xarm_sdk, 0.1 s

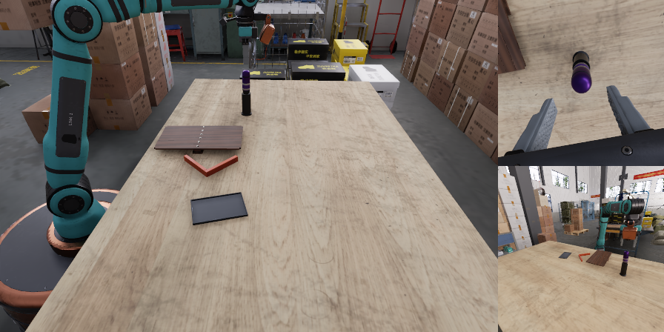R 750 299 242, 0 1 -100, 13 99 1, 62. Base. Camera 601 -898 572, 10 81 -58, 99 -14 -1
arm.set_servo_cartesian([750.3, 298.6, 241.6, 179.5, 0.2, 172.6])
arm.set_gripper_position(482)
base.move(0.0, 0.0, 0.0)

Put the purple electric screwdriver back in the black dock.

finish()
